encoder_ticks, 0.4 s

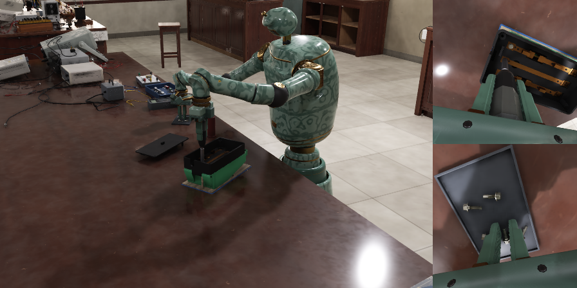R joints 50 41 -28 87 99 -132 6, 542 -365 15, 0 0 -100, 88 -48 -1, 14. L joints 99 46 -67 57 126 -134 19, 618 430 207, 0 0 -100, -64 -77 0, 29. Torso joints 230. Base. Camera 990 2049 843, -24 -90 -37, -97 26 -1
2619,2517,1725,3032,3175,548,2119,14,3176,2566,1287,2696,3476,528,2264,29,230,0,0,2048

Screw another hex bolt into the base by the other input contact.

2621,2516,1725,3030,3174,548,2118,2,3167,2564,1291,2691,3469,537,2250,19,230,0,0,2048
